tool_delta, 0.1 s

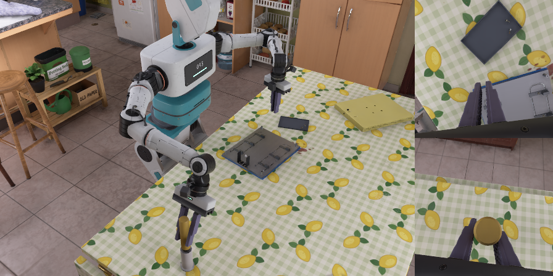R -91 1002 783, -25 90 -35, -80 0 59, 31. L 309 1036 1574, 0 100 0, 61 0 -80, 9. Base. Camera 1153, -1 61 79, 100 2 0

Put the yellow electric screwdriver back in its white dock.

R500501500500499500469 L500500500500500500501 B500500500
